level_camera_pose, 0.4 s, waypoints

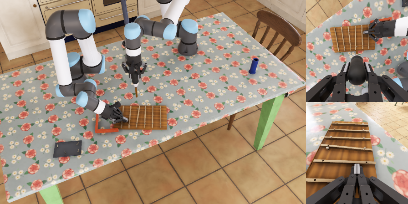R -188 1358 1125, 77 64 0, 1 -1 -100, 0. L -112 1095 1213, -1 100 -4, -100 -1 9, 35. Camera 2151, -1 73 68, 100 1 0
R453840531577564500501499400000 L472774553499600496400499509035

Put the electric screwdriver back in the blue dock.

R453841531577564500501499400000 L472773553499600496400499509025
